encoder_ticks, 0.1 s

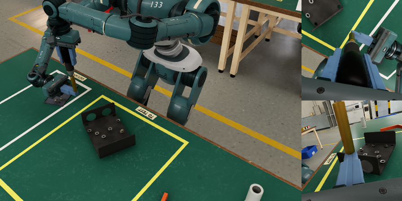R joints 48 49 -74 78 -16 71 -112, 429 -120 116, -17 99 0, 99 17 0, 0. L joints 102 -6 -85 70 -79 97 -83, 430 -111 273, -1 -1 -100, 33 -94 1, 36. Torso joints 359. Base. Camera 961 697 867, -59 -47 -65, -62 79 -1
2596,2602,1206,2938,1869,2855,769,0,3212,1980,1076,2847,1154,3147,1102,36,359,0,0,2048

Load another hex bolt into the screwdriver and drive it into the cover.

2595,2602,1206,2938,1869,2855,768,0,3212,1980,1076,2847,1154,3148,1103,0,359,0,0,2048
